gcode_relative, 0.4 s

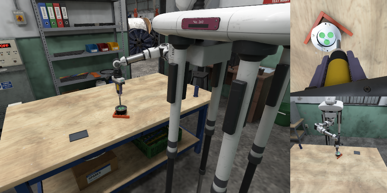R 727 151 179, 1 1 -100, 99 11 1, 33. Base. Camera -361 636 678, 75 -50 -42, -56 -83 -2

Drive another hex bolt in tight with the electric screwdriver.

G91 G1 X0.3 Y-0.2 Z-1.8 A0.0 B0.0 C0.0 S0.1
